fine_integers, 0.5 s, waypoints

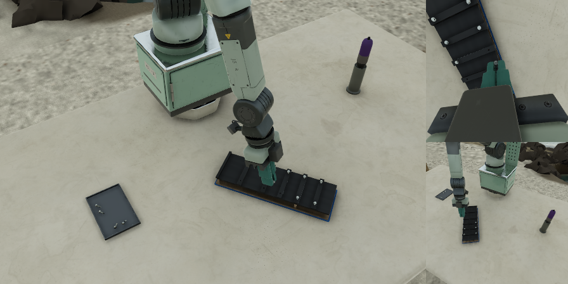R 462 -37 88, 24 11 -96, 41 -91 0, 6. Camera 944 -500 898, -59 36 -72, 53 85 -1
46163,-3710,8770,-29878,-6434,-4080,598

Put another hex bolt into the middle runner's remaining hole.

47434,-1207,7162,-29878,-4467,-6235,0
